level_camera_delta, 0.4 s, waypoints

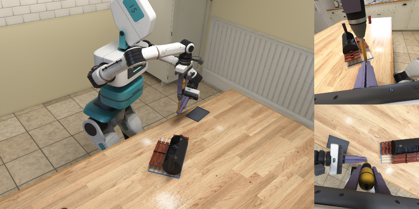R 182 818 1389, 0 100 0, -48 0 -88, 36. L 186 975 1404, -42 51 -75, -88 0 48, 2. Base. Camera 1094, 3 55 83, 100 -6 0

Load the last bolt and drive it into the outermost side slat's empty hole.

R501500502499499500490 L500500499482499510498 B500500500
